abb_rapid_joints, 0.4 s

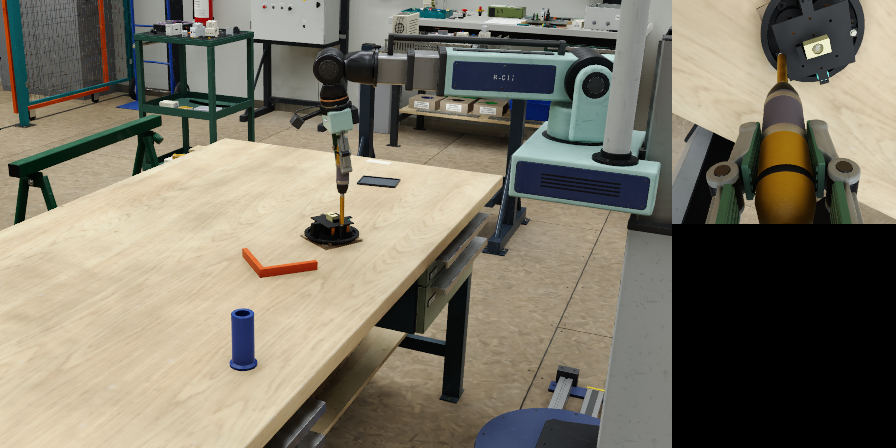R joints -20 91 47 47 -4 -100 -20, 544 162 959, -11 -12 -99, 64 -77 2, 30. Torso joints 685. Base. Camera -200 1900 1488, 38 -86 -34, -91 -41 2
MoveAbsJ [-20.2,90.8,47.4,47.4,-4.5,-99.5,-19.7], vmax, fine, tool0;
g_MoveTo 30.4;
Set_torso [685.0];
Set_base [0.0,0.0,0.0];

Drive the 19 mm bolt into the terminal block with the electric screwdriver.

MoveAbsJ [-20.2,90.4,47.9,47.9,-4.4,-99.1,-19.7], vmax, fine, tool0;
g_MoveTo 0.0;
